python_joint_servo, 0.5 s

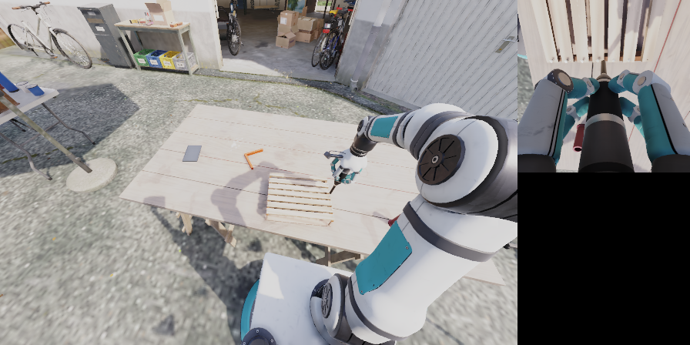R joints 6 14 111 2 55 40, 537 -43 987, 0 3 -100, 68 -73 -2, 29, tips 0 -22 145, 22 -7 145, 13 19 145, -13 17 144, -21 -7 145. Torso joints 637. Base. Head 13 51. Camera 17 204 1577, 61 14 -78, 22 -97 0
arm.servo_j([0.106, 0.241, 1.936, 0.036, 0.957, 0.698])
arm.gripper.move(0.029)
arm.move_thumb(0.000, -0.022, 0.145)
arm.move_index(0.022, -0.007, 0.145)
arm.move_middle(0.013, 0.019, 0.145)
arm.move_ring(-0.013, 0.017, 0.144)
arm.move_little(-0.021, -0.007, 0.145)
torso.move(0.637)
base.move(0.000, 0.000, 0.000)
head.move(0.224, 0.893)

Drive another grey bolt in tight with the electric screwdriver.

arm.servo_j([0.108, 0.221, 1.963, 0.032, 0.959, 0.699])
arm.gripper.move(0.014)
arm.move_thumb(0.002, 0.004, 0.129)
arm.move_index(-0.016, 0.008, 0.112)
arm.move_middle(-0.012, -0.015, 0.109)
arm.move_ring(0.011, -0.012, 0.114)
arm.move_little(0.013, 0.005, 0.119)
